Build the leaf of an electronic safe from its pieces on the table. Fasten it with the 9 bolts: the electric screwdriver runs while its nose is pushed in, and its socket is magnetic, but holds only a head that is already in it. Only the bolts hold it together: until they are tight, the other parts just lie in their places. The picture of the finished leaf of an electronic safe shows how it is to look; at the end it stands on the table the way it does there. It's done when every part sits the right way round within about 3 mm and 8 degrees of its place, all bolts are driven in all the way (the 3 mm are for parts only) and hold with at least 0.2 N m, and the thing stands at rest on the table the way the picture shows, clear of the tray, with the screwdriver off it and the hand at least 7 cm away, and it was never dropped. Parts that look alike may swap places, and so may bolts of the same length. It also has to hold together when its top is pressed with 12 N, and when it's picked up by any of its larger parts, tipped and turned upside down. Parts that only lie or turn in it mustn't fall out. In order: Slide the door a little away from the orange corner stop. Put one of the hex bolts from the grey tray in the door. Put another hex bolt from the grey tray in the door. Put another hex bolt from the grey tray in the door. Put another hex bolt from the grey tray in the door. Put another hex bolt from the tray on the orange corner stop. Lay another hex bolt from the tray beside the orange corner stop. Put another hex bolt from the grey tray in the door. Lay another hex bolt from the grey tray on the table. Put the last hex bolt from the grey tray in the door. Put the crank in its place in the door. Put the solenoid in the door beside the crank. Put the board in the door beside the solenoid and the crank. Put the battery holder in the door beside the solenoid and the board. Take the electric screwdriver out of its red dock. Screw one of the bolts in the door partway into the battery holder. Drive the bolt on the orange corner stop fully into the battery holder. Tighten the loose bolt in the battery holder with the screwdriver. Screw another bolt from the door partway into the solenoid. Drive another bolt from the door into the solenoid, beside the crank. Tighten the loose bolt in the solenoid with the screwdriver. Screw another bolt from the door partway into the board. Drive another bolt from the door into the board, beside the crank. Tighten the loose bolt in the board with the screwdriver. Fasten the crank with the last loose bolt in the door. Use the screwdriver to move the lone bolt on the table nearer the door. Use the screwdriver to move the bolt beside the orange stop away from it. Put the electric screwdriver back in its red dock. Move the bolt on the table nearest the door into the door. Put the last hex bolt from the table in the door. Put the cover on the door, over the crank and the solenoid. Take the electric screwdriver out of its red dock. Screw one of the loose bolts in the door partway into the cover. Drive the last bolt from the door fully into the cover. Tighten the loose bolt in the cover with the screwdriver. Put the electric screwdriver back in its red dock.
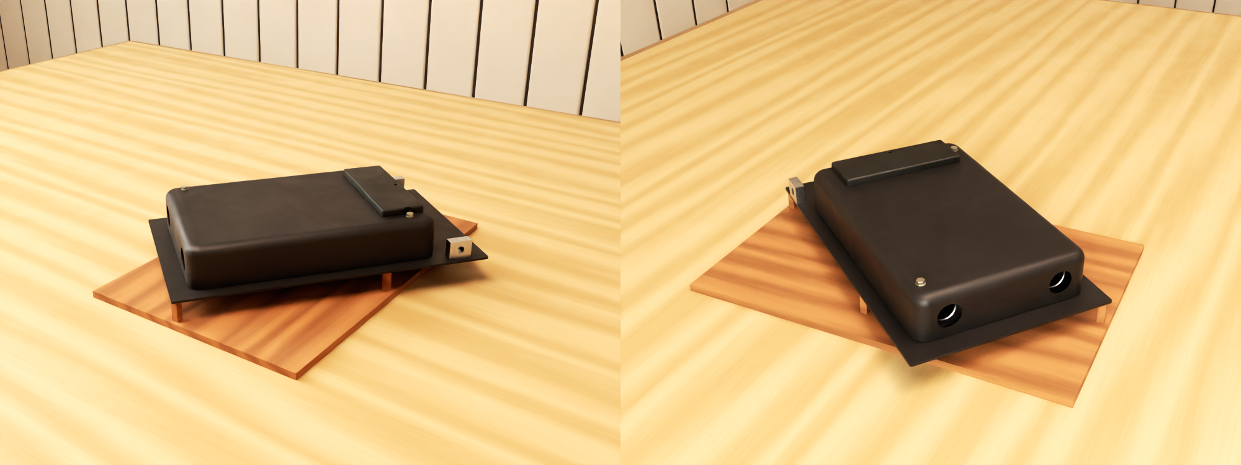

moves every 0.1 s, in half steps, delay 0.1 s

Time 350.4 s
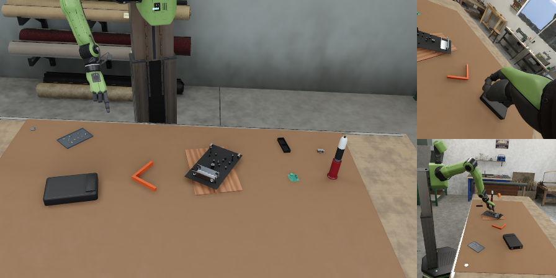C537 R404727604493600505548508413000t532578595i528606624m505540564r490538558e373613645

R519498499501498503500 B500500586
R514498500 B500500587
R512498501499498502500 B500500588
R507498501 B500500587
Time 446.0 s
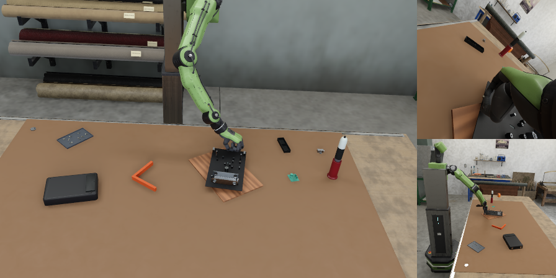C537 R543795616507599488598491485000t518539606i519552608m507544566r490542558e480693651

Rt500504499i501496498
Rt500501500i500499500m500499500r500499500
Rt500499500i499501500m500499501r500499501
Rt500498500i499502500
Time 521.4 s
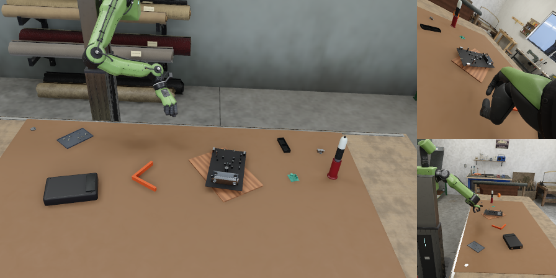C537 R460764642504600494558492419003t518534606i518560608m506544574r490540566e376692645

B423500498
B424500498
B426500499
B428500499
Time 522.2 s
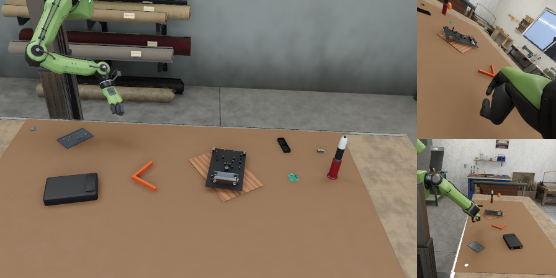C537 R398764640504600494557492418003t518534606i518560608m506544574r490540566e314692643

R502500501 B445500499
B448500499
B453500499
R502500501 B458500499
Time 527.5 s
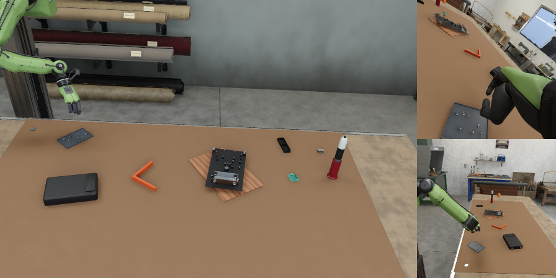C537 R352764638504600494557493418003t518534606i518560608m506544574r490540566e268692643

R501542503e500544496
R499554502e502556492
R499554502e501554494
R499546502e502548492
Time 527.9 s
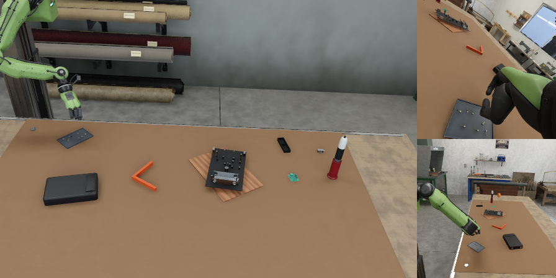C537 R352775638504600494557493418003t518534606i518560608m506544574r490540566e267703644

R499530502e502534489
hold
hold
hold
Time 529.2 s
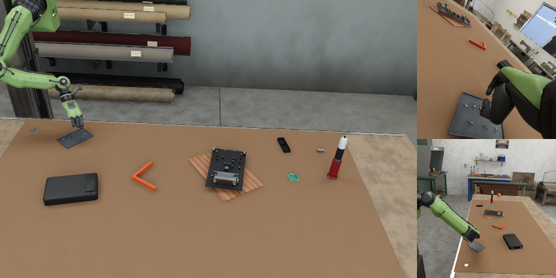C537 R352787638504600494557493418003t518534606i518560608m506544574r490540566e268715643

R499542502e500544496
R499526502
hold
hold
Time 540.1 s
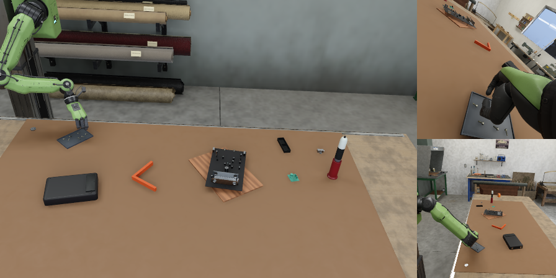C537 R356789642505600493559492420003t518534606i518560608m506544574r490540566e269724645

R504528505503496502500
R501526506503498502500
R501526503503500502500
R502522501
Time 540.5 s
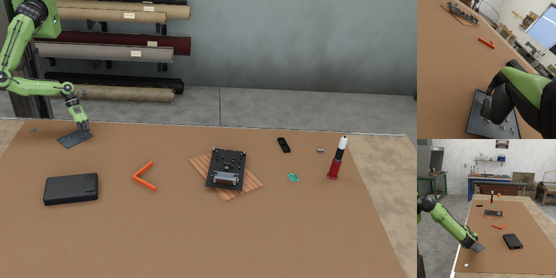C537 R356795644503600496561495421003t518534606i518560608m506544574r490540566e269729649

R501518503502504501500
R499514502502506501500
R499512502502504501500
R499508502
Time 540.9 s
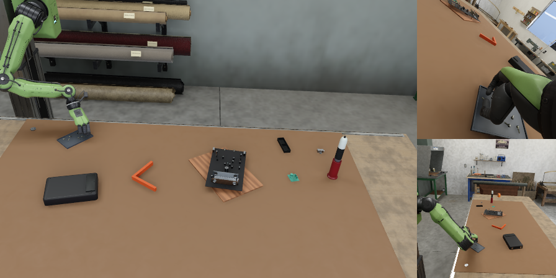C537 R356798644502600498559497420003t518534606i518560608m506544574r490540566e269731651

R502506501500496500500
R502506501
hold
hold
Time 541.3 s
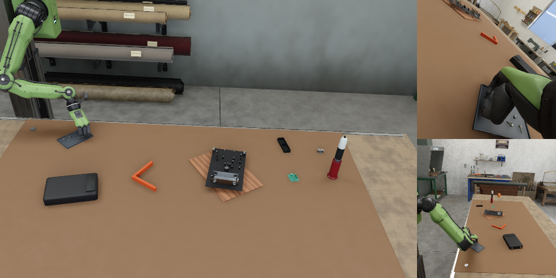C537 R356800644501600498560498420003t518534606i518560608m506544574r490540566e269732652

hold
hold
hold
R500500500
R500502500500498500500
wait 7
R500502500
hold
hold
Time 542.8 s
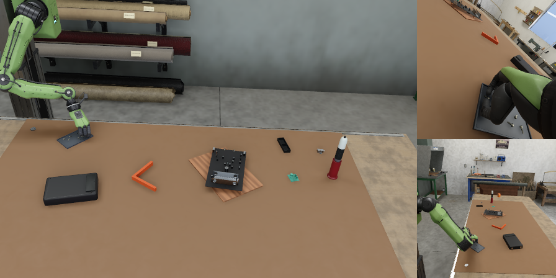C537 R356801644502600498561498421003t518534606i519560608m506544574r490540566e269732652

hold
Ri499500500
hold
R498502499t500500501
Rt500504500i500495500
R498500499
Ri501495500
Rt500502500i501495500
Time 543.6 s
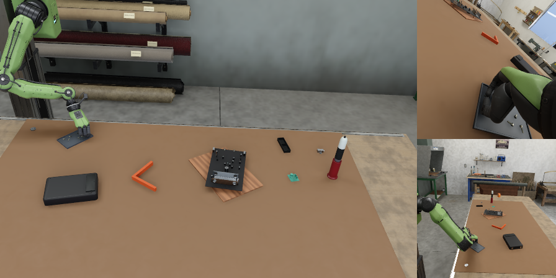C537 R356801644502600498561498421000t518537606i519555608m506544574r490540566e269732652

hold
Rt500497500i499500500
Rt500501499i500498499r500500499
Rt500504498i500496498m500500497r500500497
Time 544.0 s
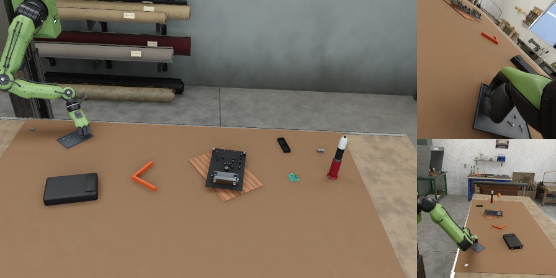C537 R356801644502600498561498421000t518537606i519553607m506544574r490540566e269732652

Ri501495498
Ri501497499m500500497r500500497
Rm500500497r500500497
R500496500m500500497
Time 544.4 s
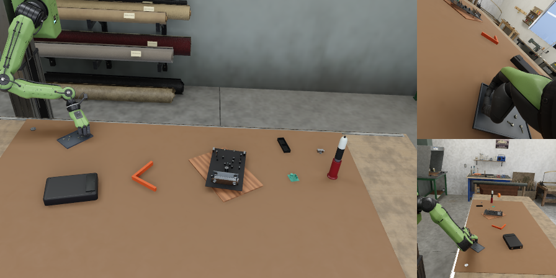C537 R356801644502600498561498421000t517539605i520551607m506544570r490540562e268732652

R500492500498498499500i500496498m500500497r500501498
R500486500t501504498m500500497r500501498
R500484500498500499500t501505498i501495497r500501498
R500480500498502499500t501506498i501494497m500501498r500501498
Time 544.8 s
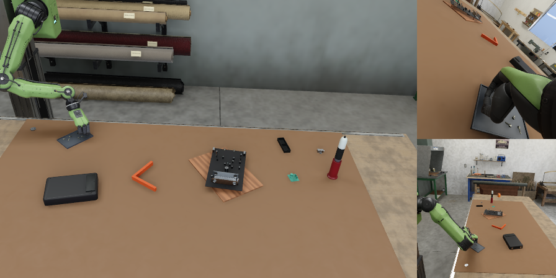C537 R356799644502600497562497421000t517539606i519551608m506544566r490541559e268731651

R502476501497502498500i501494496m500501498r500501498
R500468500497500498500m500501498r500501498
R500462500495500497500m500500498
R500472500
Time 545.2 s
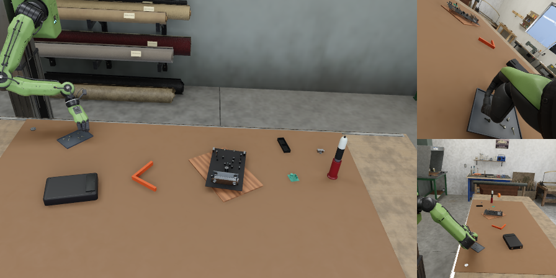C537 R356793644504600495561494421000t517539606i519551608m506545564r490543557e268728648

Rm500500499r500500499
hold
hold
hold
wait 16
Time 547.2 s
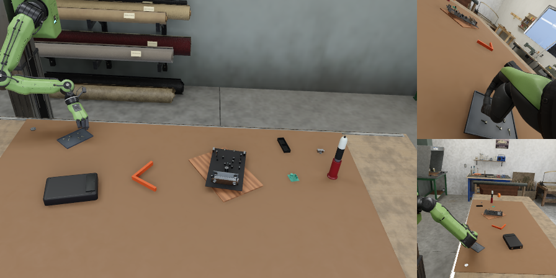C537 R356791644504600494561493421000t517539606i519551608m506545563r490543556e269725646

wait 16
R488498504
R473494509501498503500
R474494508
R486498503
R496500502499500502500
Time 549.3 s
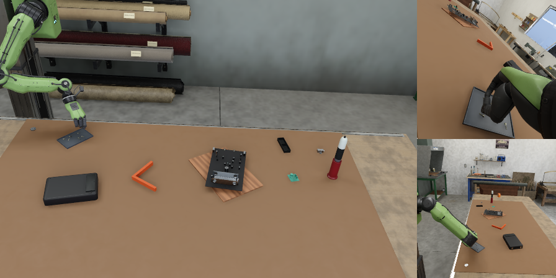C537 R352790645503600494562493422000t517539606i519551608m506545563r490543556e267722643

hold
R502500501
hold
hold
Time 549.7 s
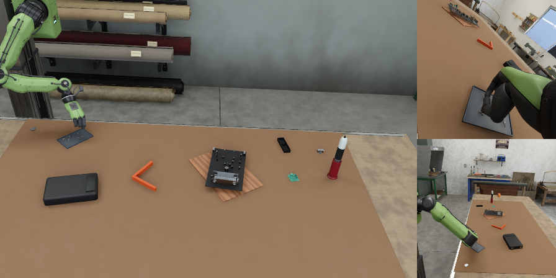C537 R352790645502600494562494422000t517539606i519551608m506545563r490543556e267722643

B502500500
B506500500
Rt501505498 B513500500
B519500500
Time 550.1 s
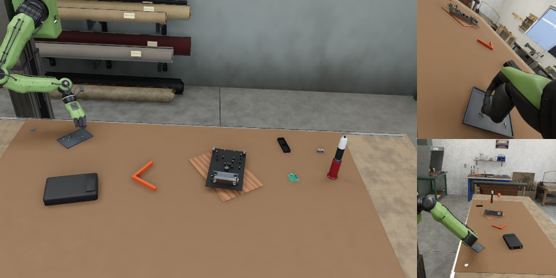C537 R353790645503600494562494422000t517539606i519551608m506545563r490543556e268722644

B526500500
B532500500
B538500500
B542500499
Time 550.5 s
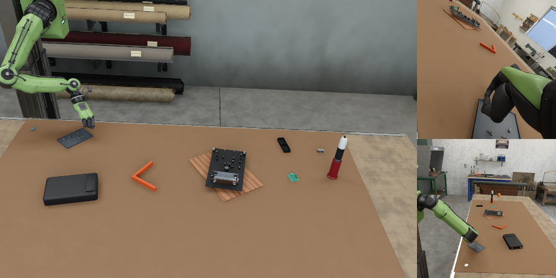C537 R367790645502600494562494422000t517539606i519551608m506545563r490543556e282722644

B548500499
B553500499
B558500500
B561500500
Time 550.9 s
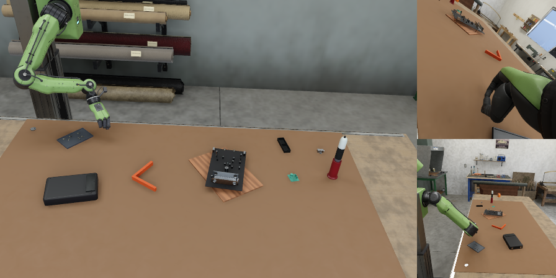C537 R385790645502600494562494421000t517539606i519551608m506545563r490543556e297722644

B565500500
B568500499
B572500499
R500500500 B574500499
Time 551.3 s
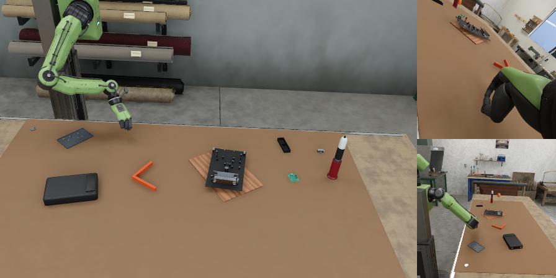C537 R416790645502600494561494421000t518539606i519551608m506545563r490543556e331722644

R502500501 B576500500
Ri501493495 B577500500
B577500499
R498500499 B577500499
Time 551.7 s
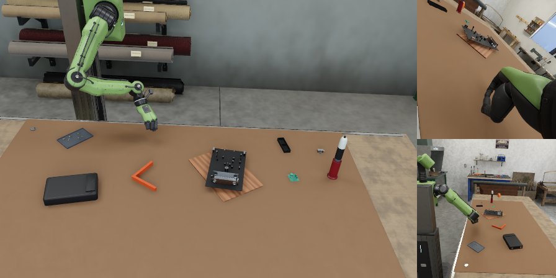C537 R444790646502600494561494421000t518539606i519551608m506545563r490543556e355722645

B577500499
B577500500
B576500499
B574500499
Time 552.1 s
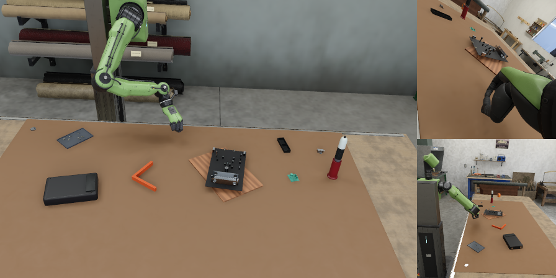C537 R475790646502600494561494421000t518539606i519551608m506545563r490543556e386722645

B571500499
R499500502 B568500500
B565500500
B562500500
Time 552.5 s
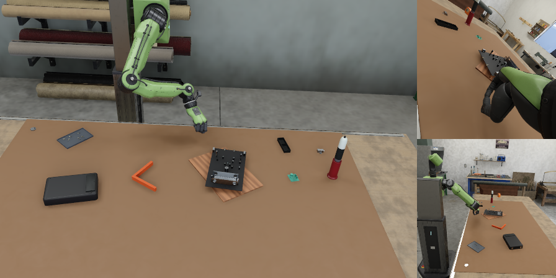C537 R504790646502600494561494421000t518539606i519551608m506545563r490543556e415722645

B557500499
B552500499
B548500499
B543500500
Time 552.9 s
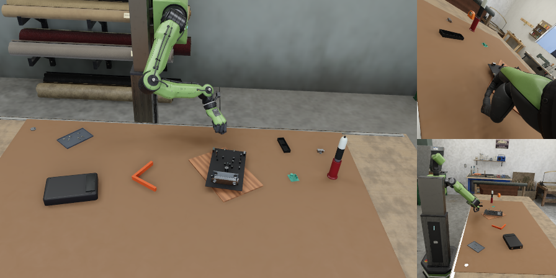C537 R527790646502600494561494421000t518539606i519551608m506545563r490543556e439722646

B537500500
B531500500
B525500500
B518500500
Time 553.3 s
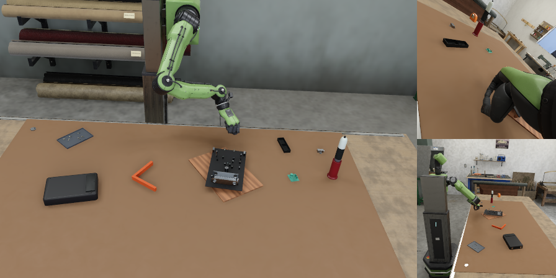C537 R542790646502600494561494421000t518539606i519551608m506545563r490543556e455722646

B512500500
B506500500
hold
hold
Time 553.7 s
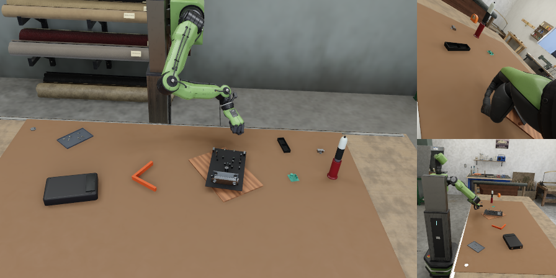C537 R546790646502600494561494421000t518539606i519551608m506545563r490543556e461722646

hold
hold
hold
hold
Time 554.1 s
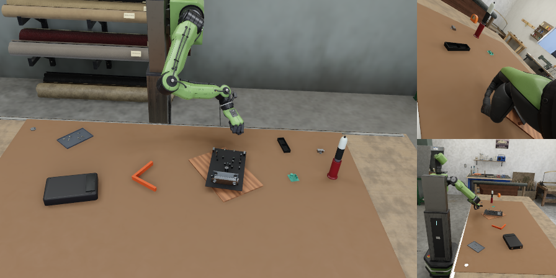C537 R546790646502600494561494421000t518539606i519551608m506545563r490543556e461722646

hold
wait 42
R500498500
R500488500
R500476500e500476500
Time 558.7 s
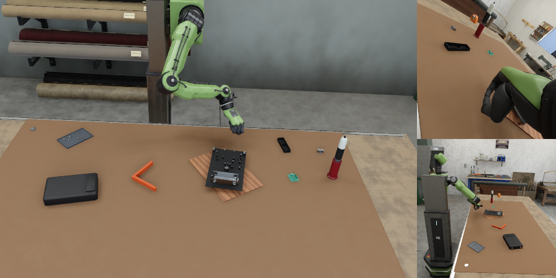C537 R546790646502600494561494421000t518539606i519551608m506545563r490543556e461722646

R500472500e500472504
R500480500
hold
hold
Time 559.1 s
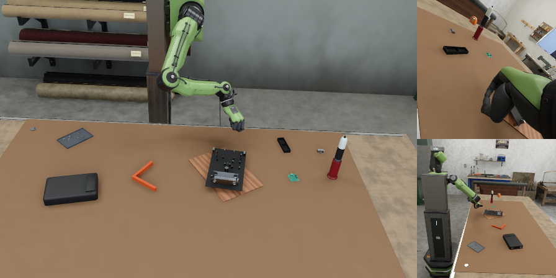C537 R546785646502600494561494421000t518539606i519551608m506545563r490543556e461717646

hold
hold
hold
hold
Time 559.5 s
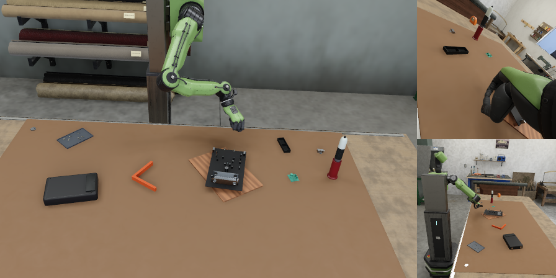C537 R546785646502600494561493421000t518539606i519551608m506545563r490543556e461718646

R499488497498500499500
R497468493495500497500
R498452492493500496500
R498444496494502494500
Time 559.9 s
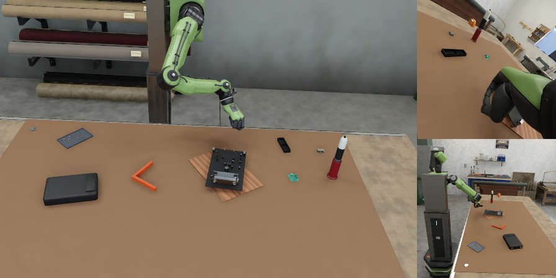C537 R546781645504600491561491421000t518539606i519551608m506545563r490543556e462714643

R495446497494504494500
R490450494494506494500
R487468483494510494500
R485490470496516495500
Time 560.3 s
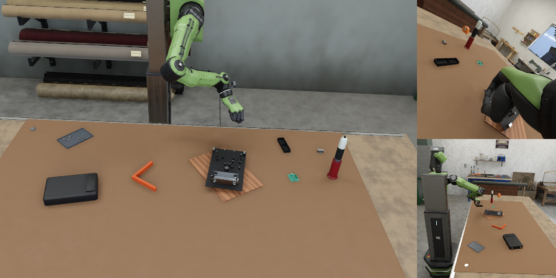C537 R544770643509599486557483419000t518539606i519551608m506545563r490543556e470694632

R481510458497520498500
R479518453497522498500
R478518452497520498500
R476516451497520498500
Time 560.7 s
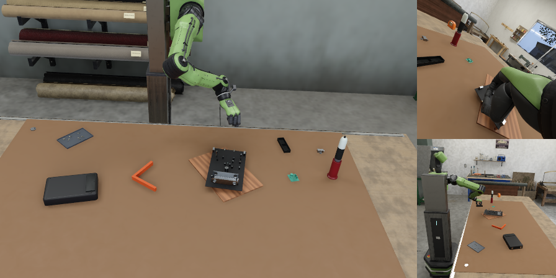C537 R541772635509598482545480413000t518539606i519551608m506545563r490543556e471692631

R474514450495520497500
R476514451496520495500
R475512452496518495500
R473510451495518497500
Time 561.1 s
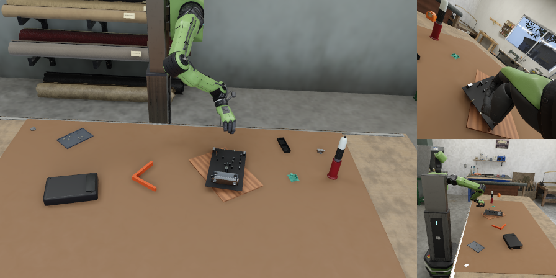C537 R536775624510597478532476409000t518539606i519551608m506545563r490543556e471690631

R472508450493518496500
R474506450494518494500
R475504448494516494500
R474504447493516496500
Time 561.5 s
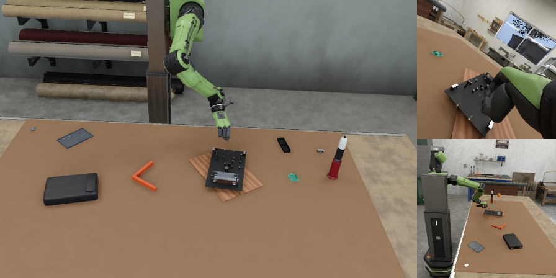C537 R531777614511595472520471406000t518539606i519551608m506545563r490543556e472687630

R471502447491516495500
R472500450491516492500
R473498451491516492500
R472498450490516494500
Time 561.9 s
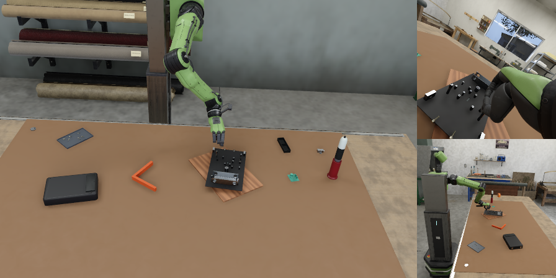C537 R525777603512593466508465407000t518539606i519551608m506545563r490543556e472686630

R471496447490514494500
R470494449489514491500
R477494461491510492500t500505497
R489496479
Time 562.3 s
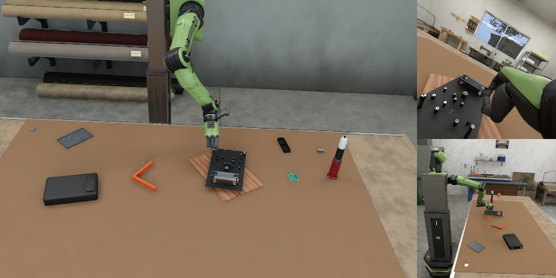C537 R519776592513590459496459409000t518539606i519551608m506545563r490543556e472684630

hold
hold
hold
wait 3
R497498493497502498500
